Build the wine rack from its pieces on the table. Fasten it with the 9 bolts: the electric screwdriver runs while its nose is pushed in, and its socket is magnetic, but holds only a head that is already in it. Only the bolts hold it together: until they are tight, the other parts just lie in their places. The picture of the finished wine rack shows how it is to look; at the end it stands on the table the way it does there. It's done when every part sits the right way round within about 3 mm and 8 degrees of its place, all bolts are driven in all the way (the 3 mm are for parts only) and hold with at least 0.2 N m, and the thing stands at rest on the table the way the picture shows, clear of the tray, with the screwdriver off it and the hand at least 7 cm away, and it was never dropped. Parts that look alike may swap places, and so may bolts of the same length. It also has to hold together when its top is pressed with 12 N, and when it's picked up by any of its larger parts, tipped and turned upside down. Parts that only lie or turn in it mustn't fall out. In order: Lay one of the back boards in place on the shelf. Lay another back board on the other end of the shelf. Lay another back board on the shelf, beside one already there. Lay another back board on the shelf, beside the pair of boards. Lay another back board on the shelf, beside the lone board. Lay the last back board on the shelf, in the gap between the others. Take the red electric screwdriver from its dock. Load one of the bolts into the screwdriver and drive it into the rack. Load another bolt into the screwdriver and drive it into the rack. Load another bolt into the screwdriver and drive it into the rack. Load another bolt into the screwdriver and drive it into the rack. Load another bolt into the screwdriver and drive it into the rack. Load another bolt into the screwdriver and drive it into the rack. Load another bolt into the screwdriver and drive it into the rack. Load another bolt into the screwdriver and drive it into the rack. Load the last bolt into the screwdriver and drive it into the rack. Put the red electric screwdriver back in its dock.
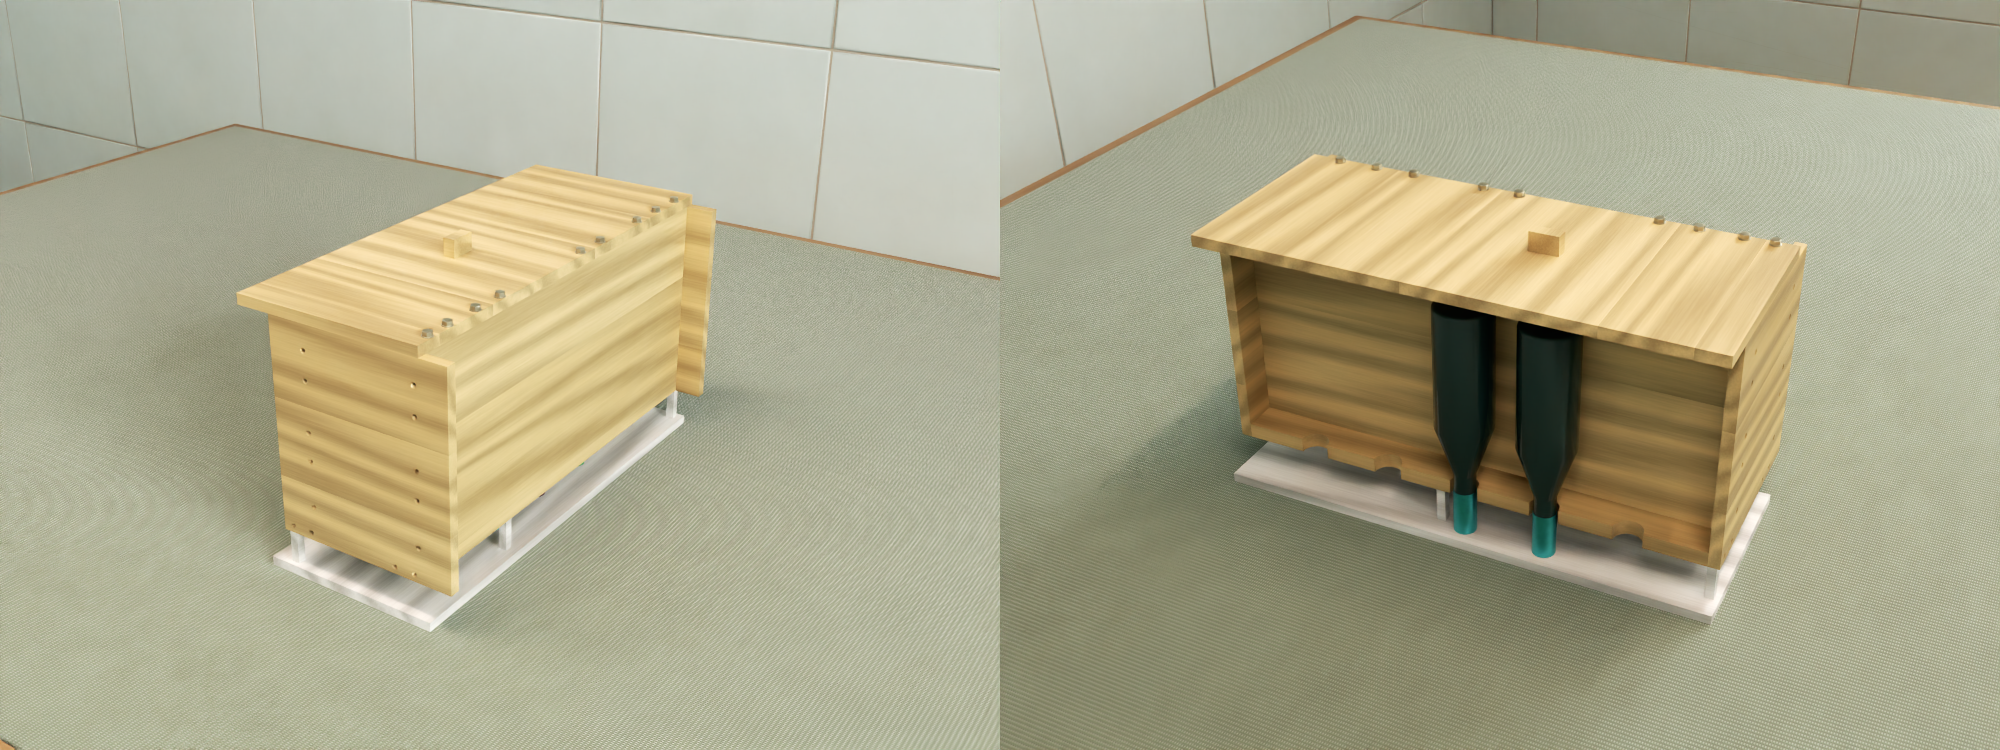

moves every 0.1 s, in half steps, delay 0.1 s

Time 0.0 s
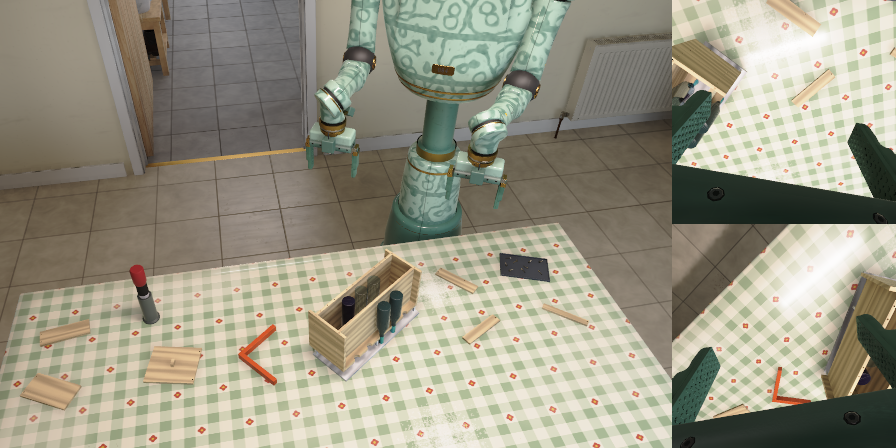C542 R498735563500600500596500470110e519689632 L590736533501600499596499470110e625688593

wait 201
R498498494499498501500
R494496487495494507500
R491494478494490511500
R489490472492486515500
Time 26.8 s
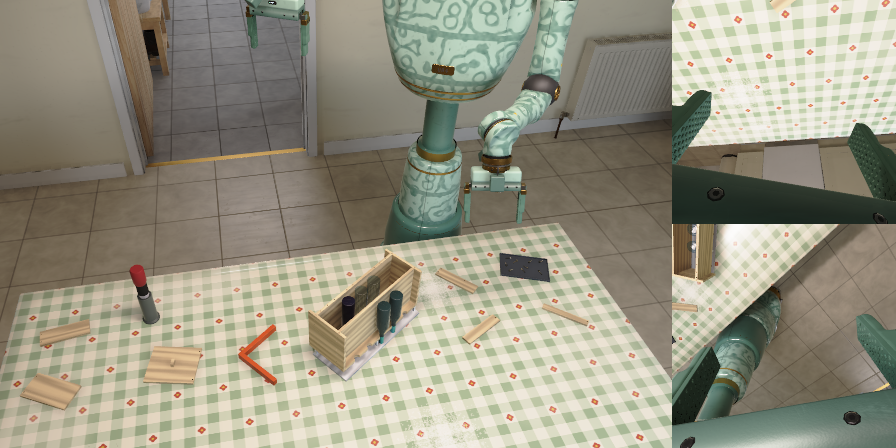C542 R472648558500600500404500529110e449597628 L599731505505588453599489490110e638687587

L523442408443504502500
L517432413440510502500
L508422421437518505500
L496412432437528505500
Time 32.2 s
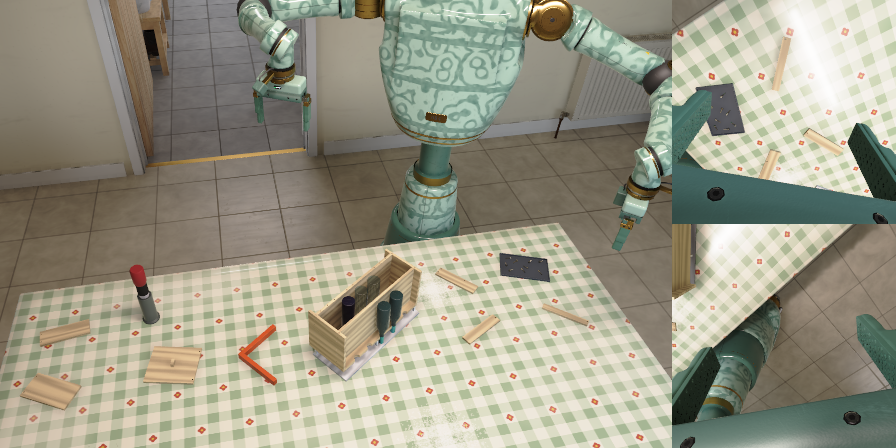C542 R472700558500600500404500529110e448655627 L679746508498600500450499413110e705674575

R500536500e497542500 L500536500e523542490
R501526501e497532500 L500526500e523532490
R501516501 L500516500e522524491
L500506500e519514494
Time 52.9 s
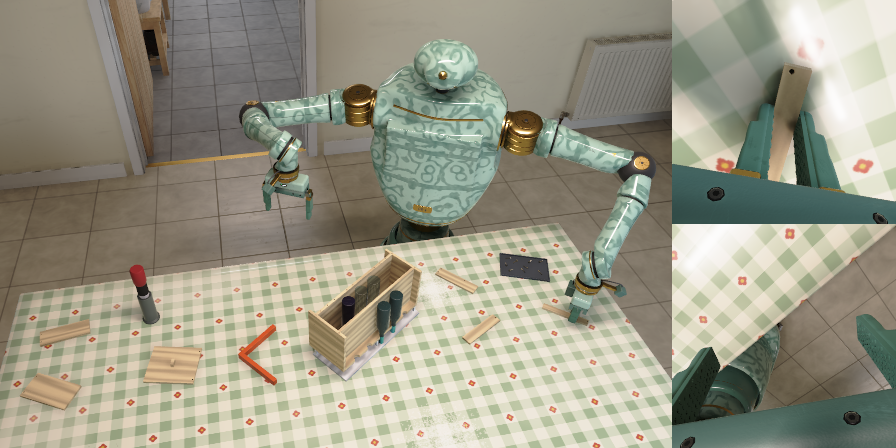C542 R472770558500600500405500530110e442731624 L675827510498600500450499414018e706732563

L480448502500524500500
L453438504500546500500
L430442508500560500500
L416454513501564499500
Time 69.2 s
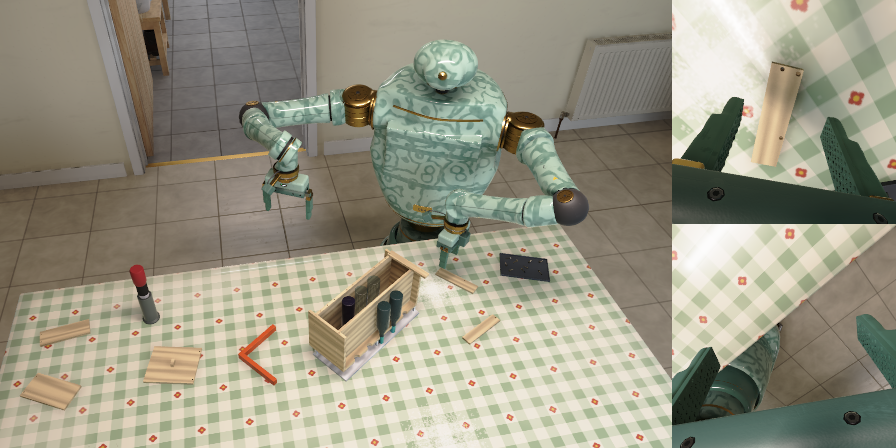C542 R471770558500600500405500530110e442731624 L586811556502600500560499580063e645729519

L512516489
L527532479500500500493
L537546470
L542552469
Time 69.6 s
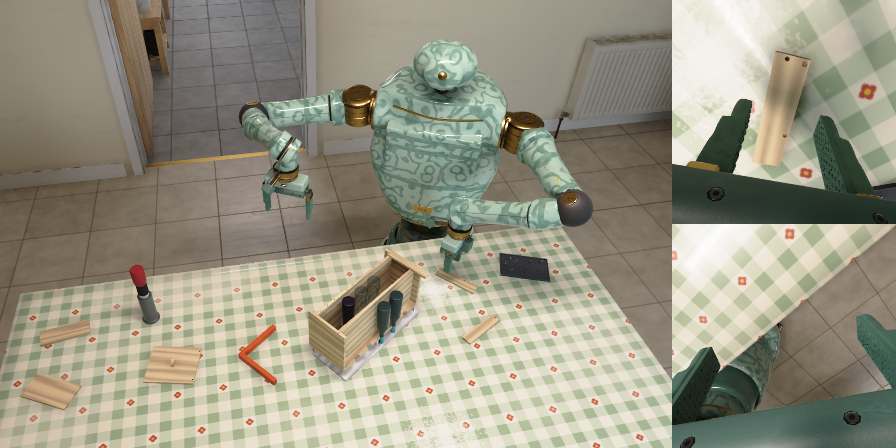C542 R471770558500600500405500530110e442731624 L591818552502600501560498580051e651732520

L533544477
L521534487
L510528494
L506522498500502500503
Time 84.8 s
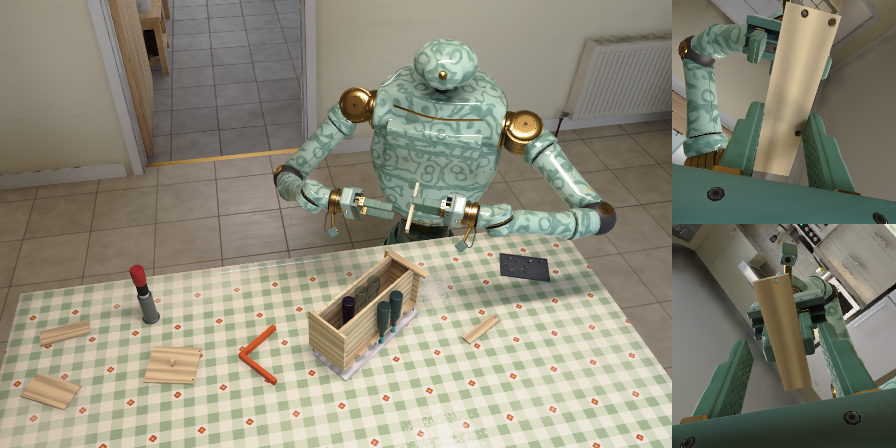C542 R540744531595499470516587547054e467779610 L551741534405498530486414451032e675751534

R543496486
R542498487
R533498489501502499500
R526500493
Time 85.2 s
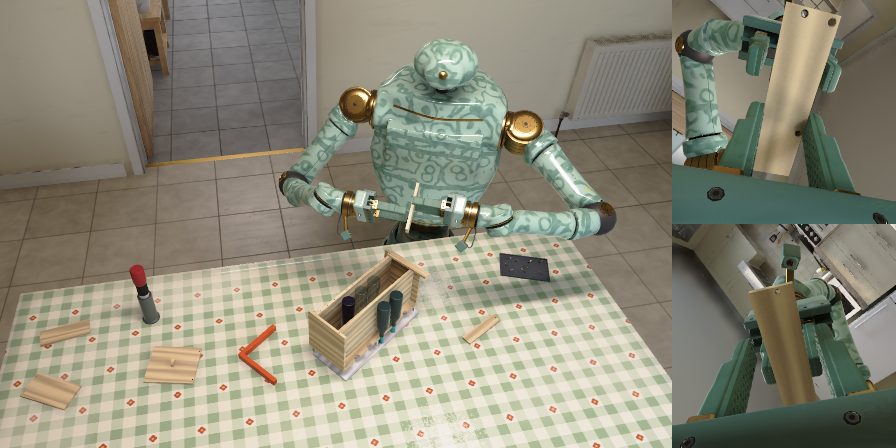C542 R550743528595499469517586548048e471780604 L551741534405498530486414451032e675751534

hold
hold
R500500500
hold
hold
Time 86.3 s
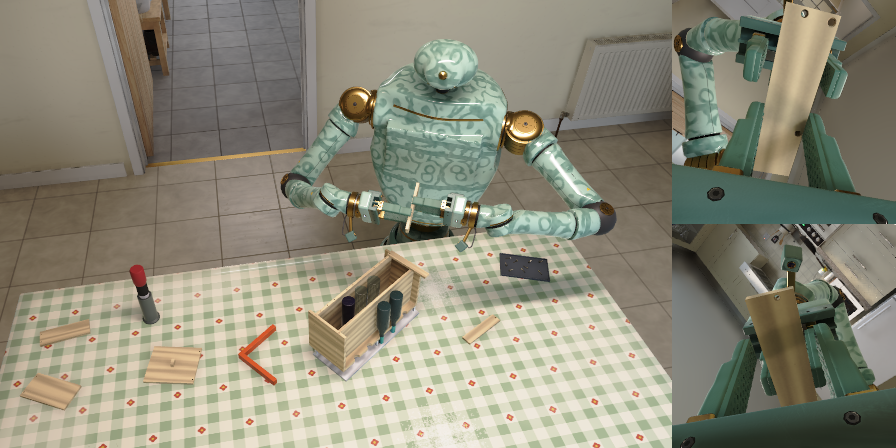C542 R550743527595499469517586548048e472780603 L551741534405498530486414451032e675751534

R500500500500500500460
R501498501500500500460
R500498503500500500461
hold
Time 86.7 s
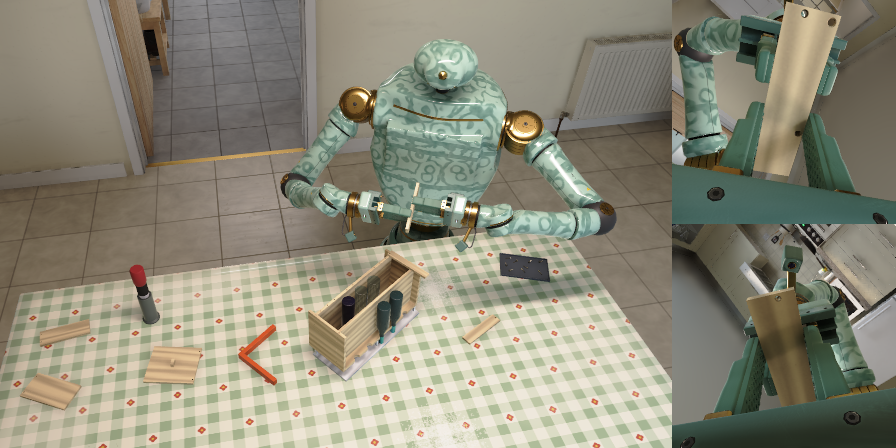C542 R550743527595499469517586548032e472780603 L551741534405498530486414451032e675751534

hold
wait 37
B500498502
B502491507
B505480515
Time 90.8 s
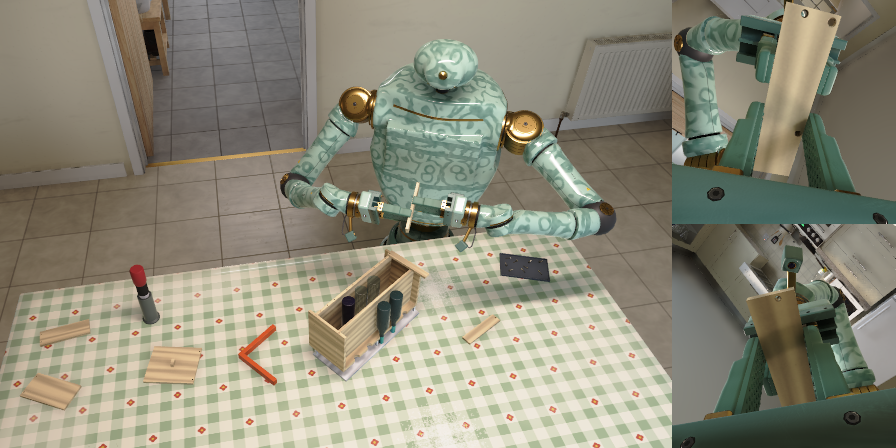C542 R550743527595499470516586548032e470780602 L550741534404498529487414451032e674751535

B507470523
B509461531
B511453537
B513446543
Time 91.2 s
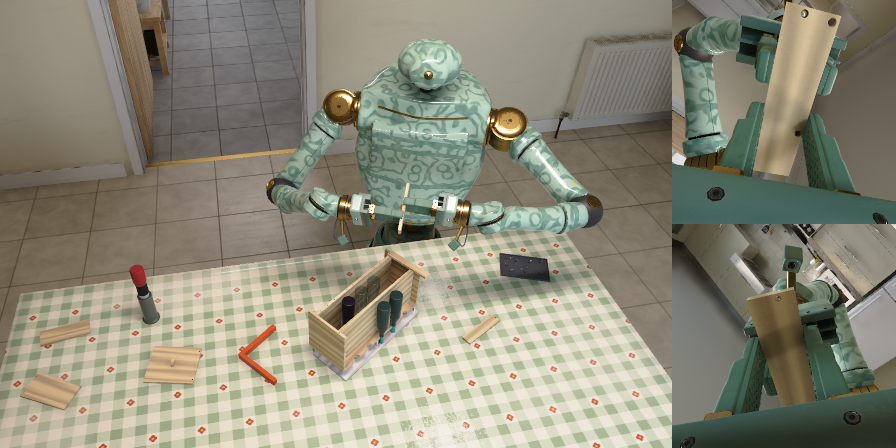C542 R542743525598499480511586549032e457780593 L542741532402498519492414450032e666751544

B515440547
B516436550
B516435551
B516434552
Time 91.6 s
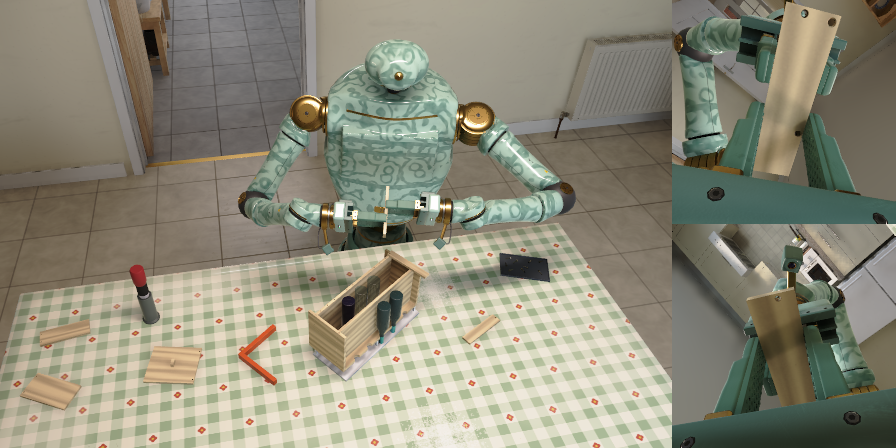C542 R531743522600499493505586550032e437780576 L530741528400498506498414450032e650751558

B516436550
B516439548
B514444544
B512450539
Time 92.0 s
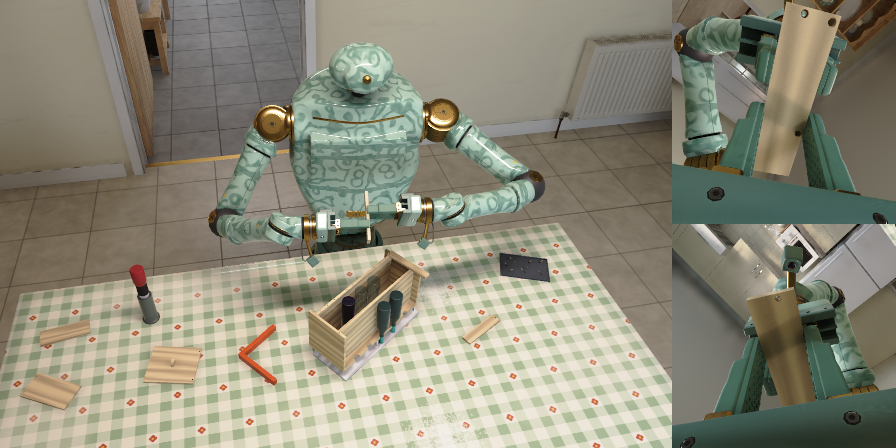C542 R521743516600499507498586550032e419780557 L519741523400498492506414450032e633751569

R503498503 B510458533
B507467526
B505477518
B503487509
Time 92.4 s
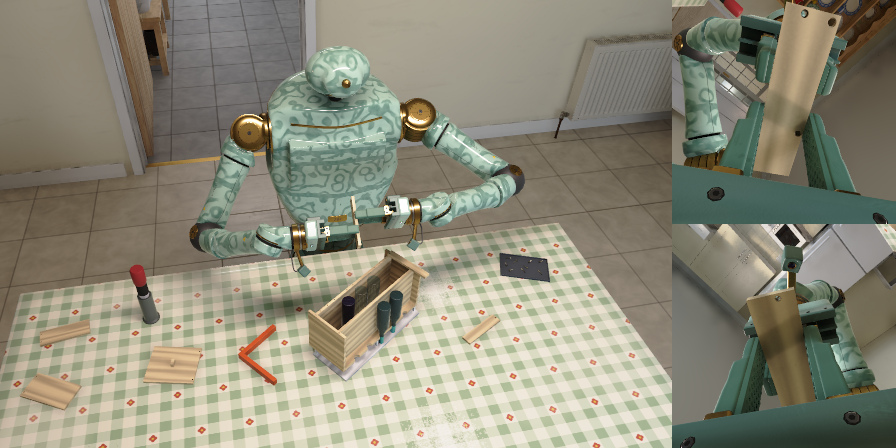C542 R515743512599499515494586550032e411780545 L513741519401498484510414450032e623751575

hold
hold
hold
hold
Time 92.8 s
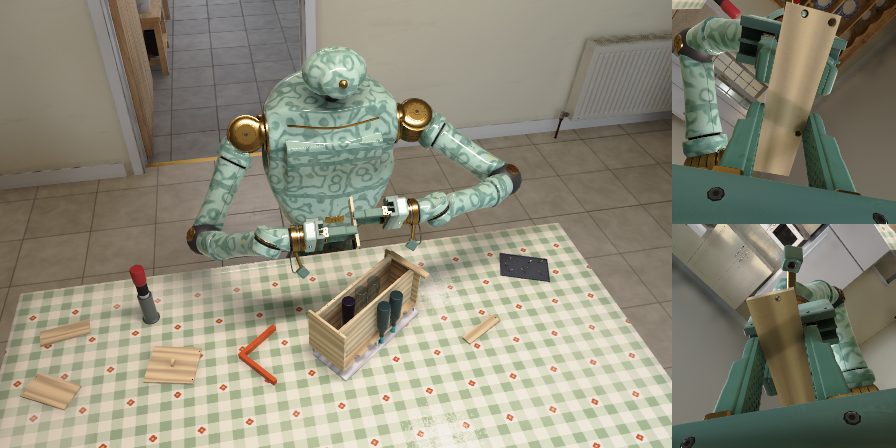C542 R515743512599499516493586550032e410780544 L513741519401498484510414451032e622751575

hold
hold
hold
hold
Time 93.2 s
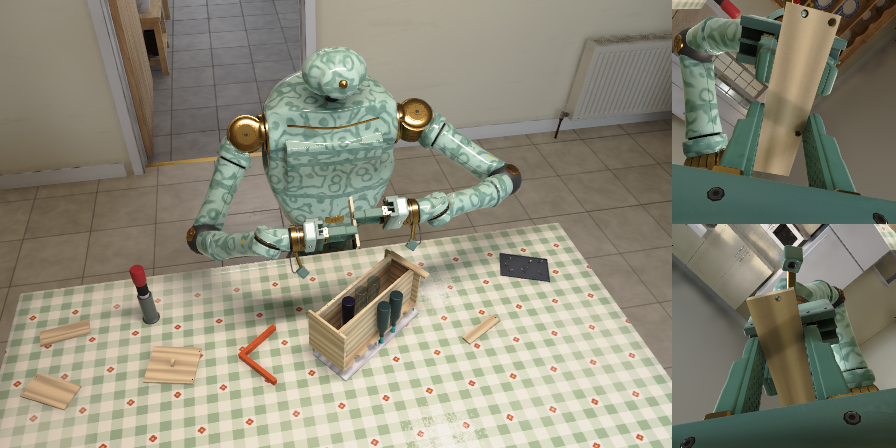C542 R515743512599499515493586550032e410780544 L512741518401498484510414450032e622751575

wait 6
L500500500500500500517
hold
L500498503
hold
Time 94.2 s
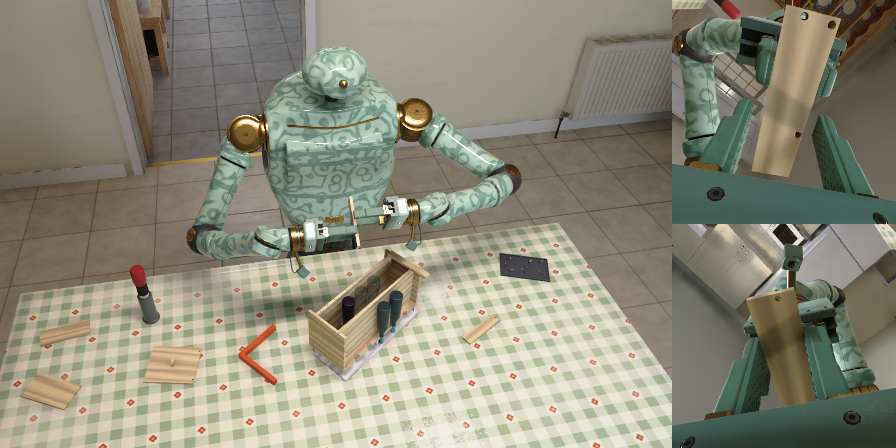C542 R515743512599499516493586550032e410780544 L513741518401498484510414450049e622751575

hold
hold
R500500500 L504498502
L515498505
R497504497508500509500 L528498507
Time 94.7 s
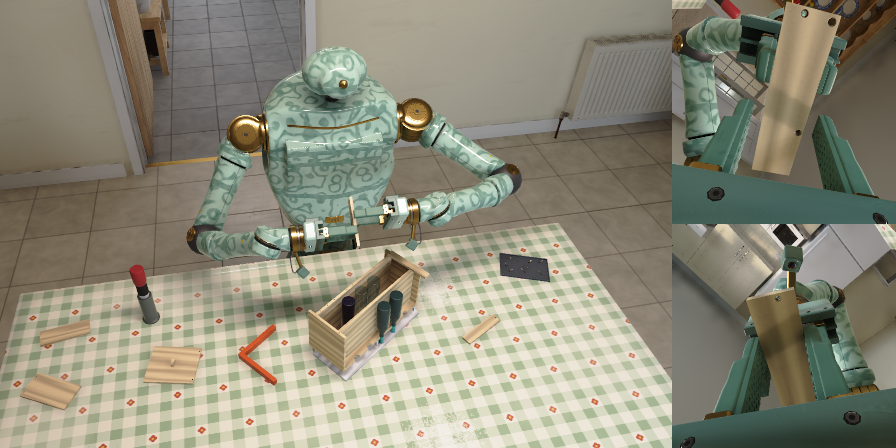C542 R515743512599499516493586550032e410780544 L514741519401498483510414450049e623751576

R494516487523502525500 L539498508
R489526475534506542500 L539498505
R486532467544508552500 L530498503
R483534462547514557500 L528508499495500494500
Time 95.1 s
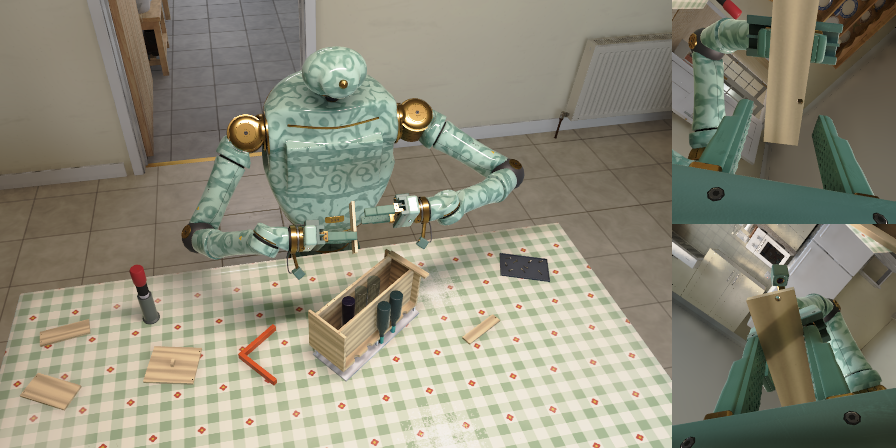C542 R514748508597517515478572566032e406771537 L521741520401498483510414450049e626751582

R480534459546520558500 L542526490486502481500
R478532460543524558500 L556540482478504466505
R477530462542528556500 L572550476470506454500
R477530462539534556500 L581554471466508450500
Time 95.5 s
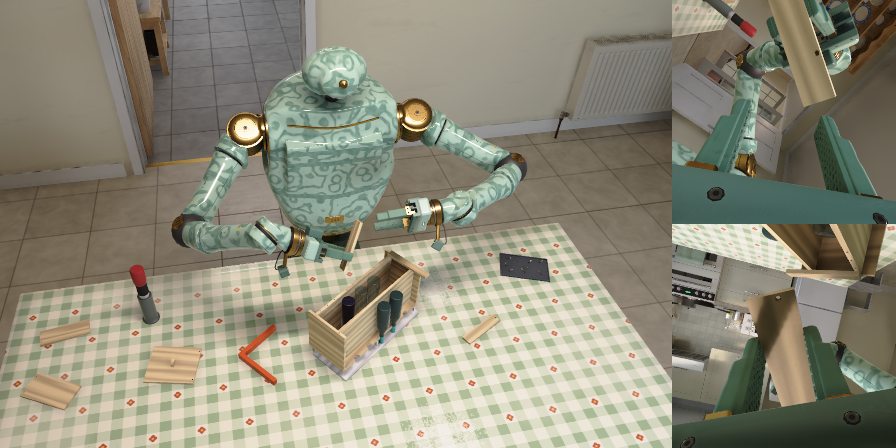C542 R510756499585551513468532589032e406756528 L531747517402513484493408462054e629745585

R477530462536538556500 L581556471466512450500
R477530459533542556500 L580556472468516448500
R476530460529546554500 L584556474469520447500
R474530462525548553500 L587556474471524449500
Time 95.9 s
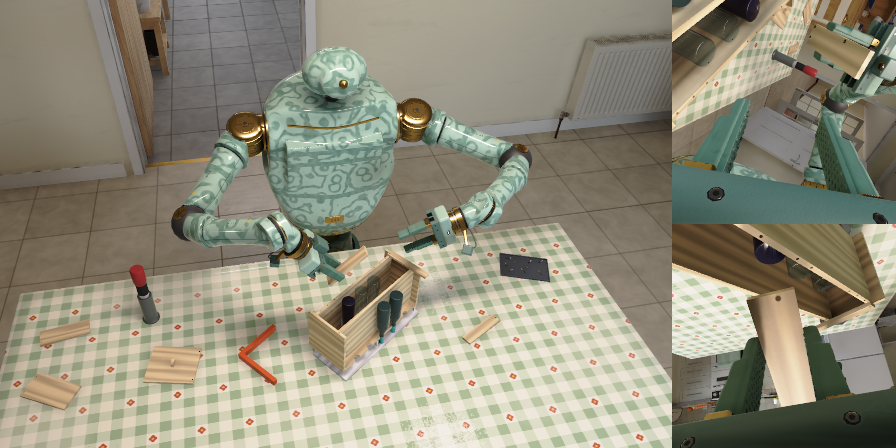C542 R503765489558581508496493600032e412744521 L551760510413548487452412492054e630740584

R473530463519550552500 L588556473473526449500
R474530464515554553500 L587556471475528450500
R477532465511556552500 L585556473478530450500
R479536470505556549500 L585554473479534449505
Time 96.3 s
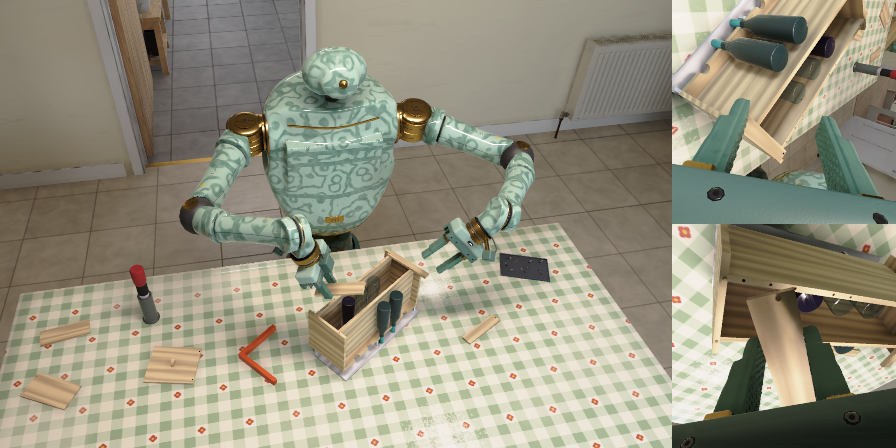C542 R497771482530595504534485593032e422734517 L567770504430571490429432517054e629736580

R484538482500554545500 L587552471482536449500
R491536492496544538500 L585556470486538451500
R495530497499526523500 L583564470489540451500
R497520497499510508500 L573574473490542453500
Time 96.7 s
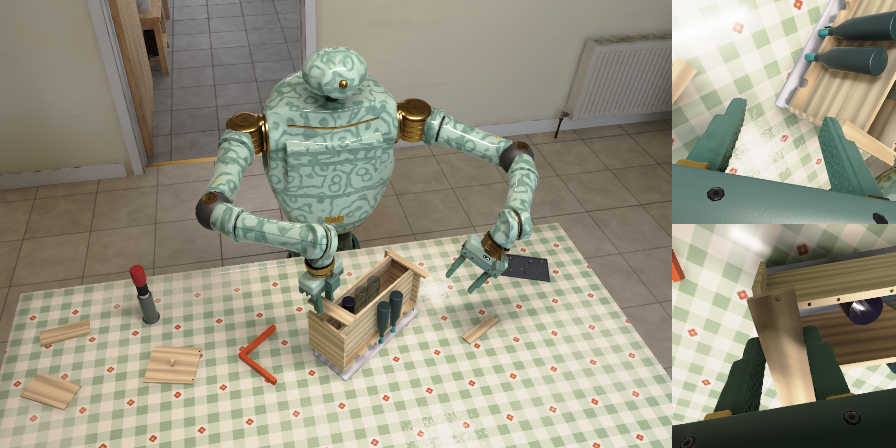C542 R494779478501600499567500574032e431730515 L585783498457590495418463545059e626733573

R497510500 L555586481493544453500
L538588488497542454500
L520586496501538459500
R501498501500500500500 L508572501502530469500
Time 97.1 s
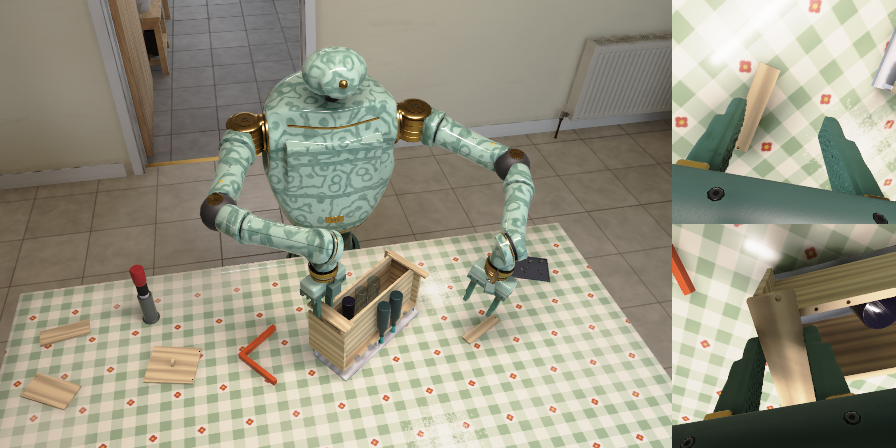C542 R493781478499600499569501573032e431731515 L596804495491600502431493572059e620735565

L501550501500518482500
L499528501501508492500
hold
hold
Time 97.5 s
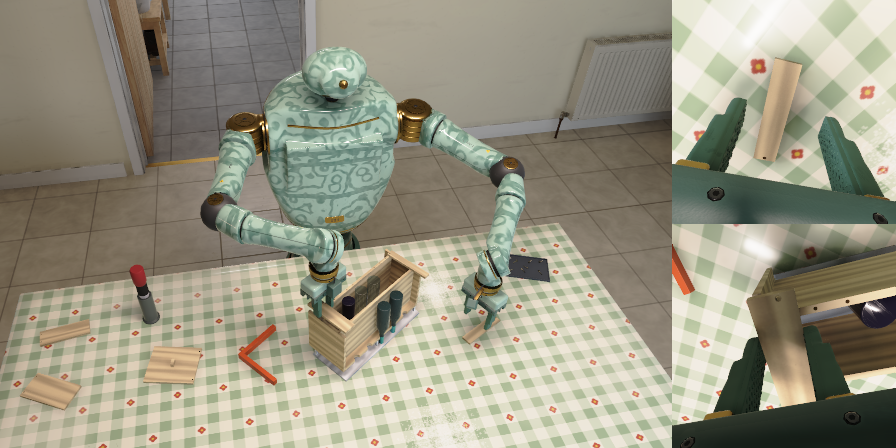C542 R493780478499600500569501573032e431731515 L596811496500600503437498578059e618737563

hold
hold
hold
L499500501
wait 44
R501500499
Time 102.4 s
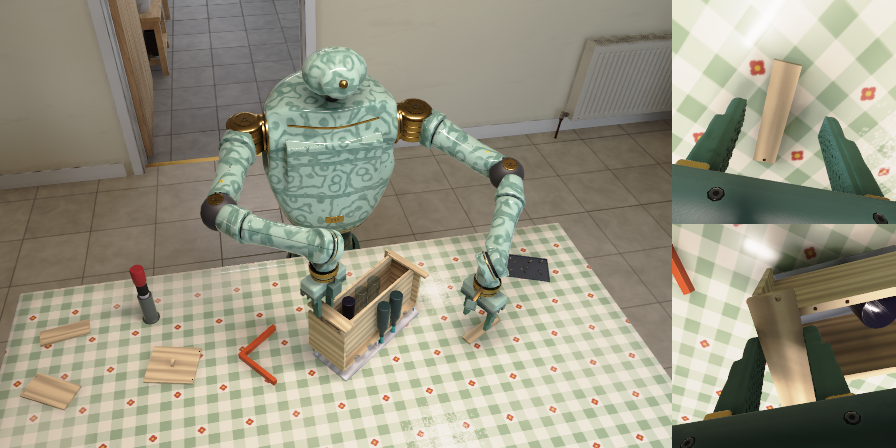C542 R493781478499600500569501573032e431731515 L596811496500600503437498578059e618737563

R509506489
R517512483
R517512483
R512510487
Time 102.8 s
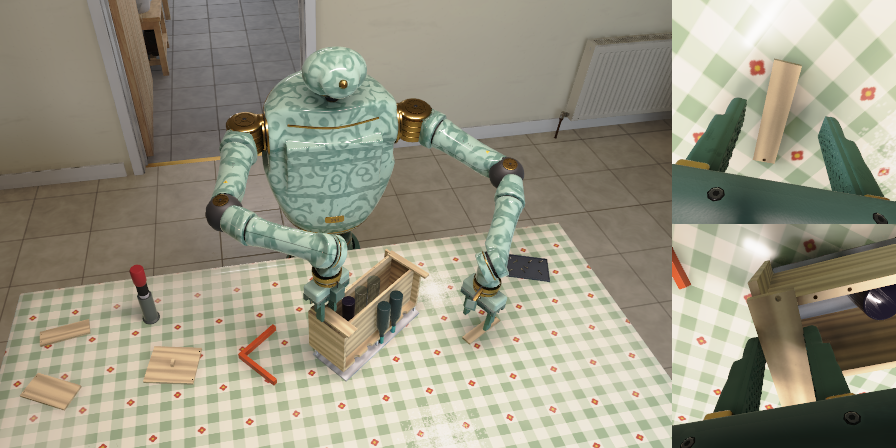C542 R496783474499600500569501573032e436732514 L596811496500600503437498578059e618737563

R506510495499500499500
R503508500
R501508501
R501508501
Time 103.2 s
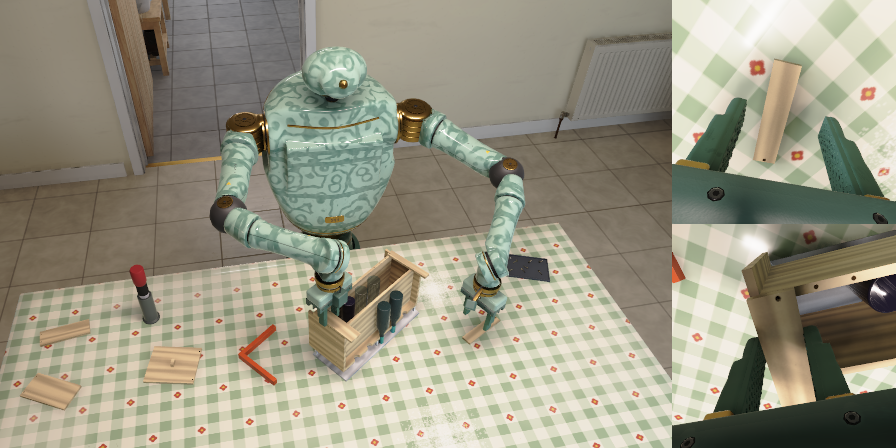C542 R497785474500600499569501573032e437733514 L596811496500600503437498578059e618737563

hold
hold
hold
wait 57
R499502501500500500514 L500498500499500499494
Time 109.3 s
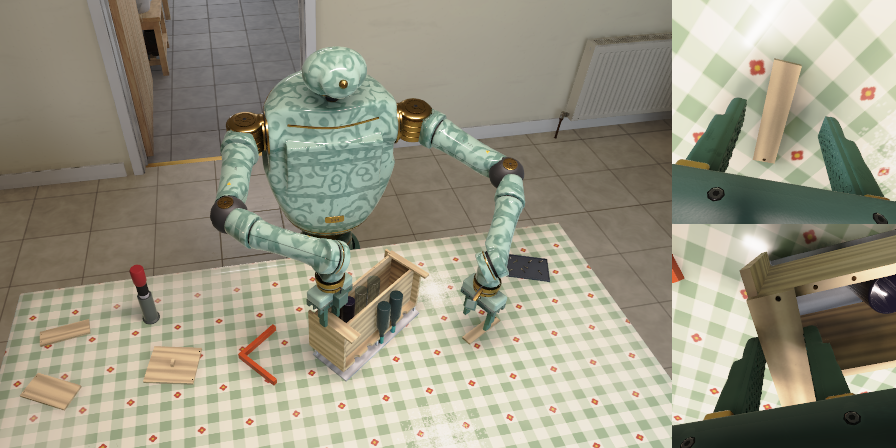C542 R497785474499600499569501573033e437733514 L596811496500600502437498578059e618737563

L504510502
L507528505500500500493
L509544508
L512554508
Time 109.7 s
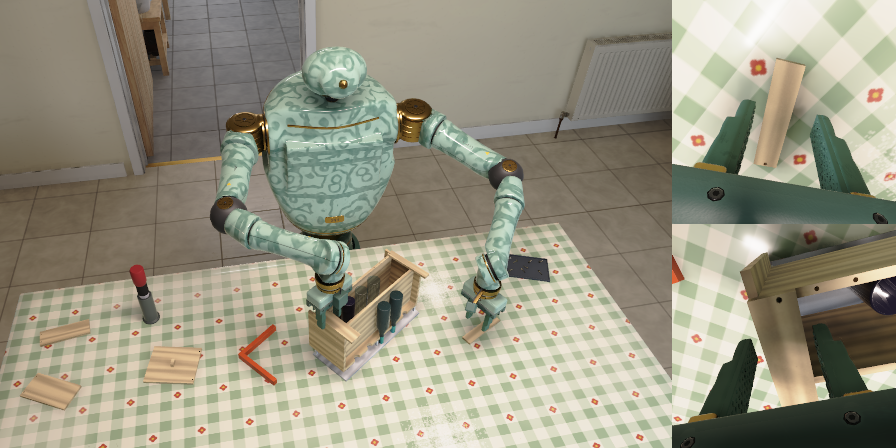C542 R497785474499600499569501573046e437733514 L597817496500600502437498578046e618740563

R501488501 L511550506
R503470500 L508538506
R503454503 L505528506
R501446504 L501524504499502501503
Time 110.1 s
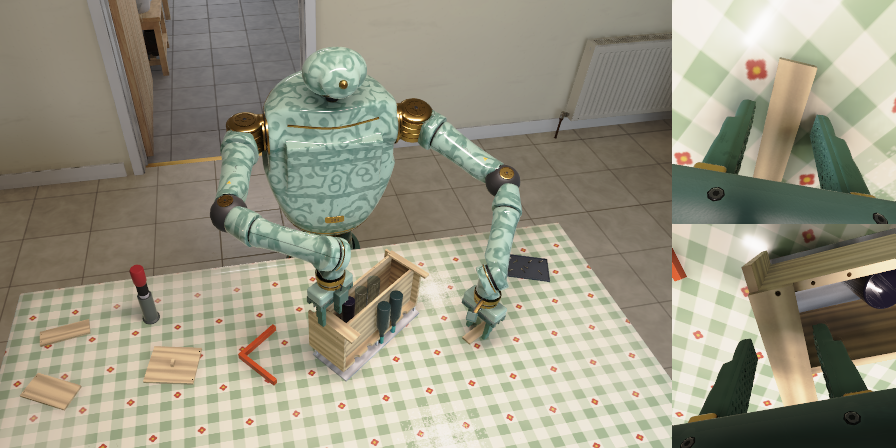C542 R497780474500600499569501573046e437730514 L599826497500600502437498578046e617744564

R501448504 L500516503
R500458503 L500506500499500499496
R499474501
R499488501 L499498501
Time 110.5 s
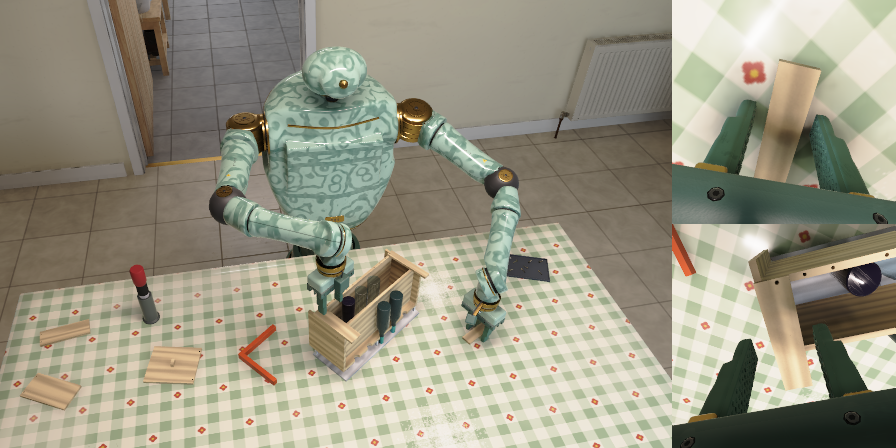C542 R497771475500600499569501573046e437725514 L599828498500600502437499578045e616746564

hold
hold
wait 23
L500500503500500500460
L499500501500500500460
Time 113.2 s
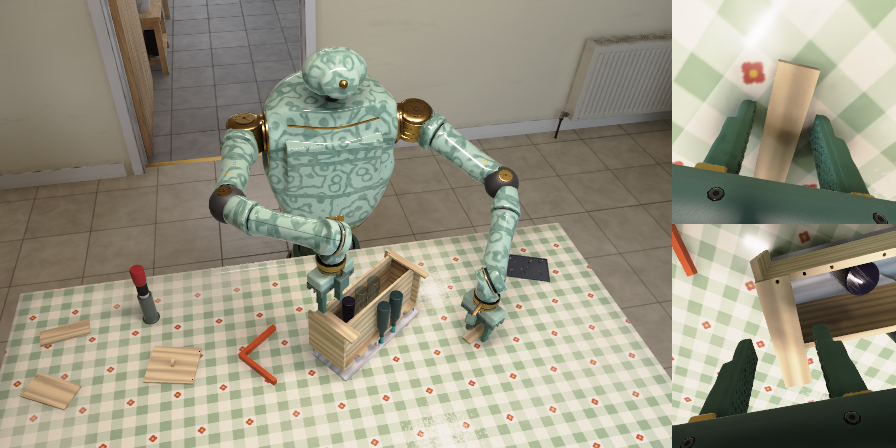C542 R497771475500600499569501573046e437724514 L599828498500600502437499578040e617746564

L500498500500500500472
hold
hold
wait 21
R500488500500498497500 L500488503500498503500
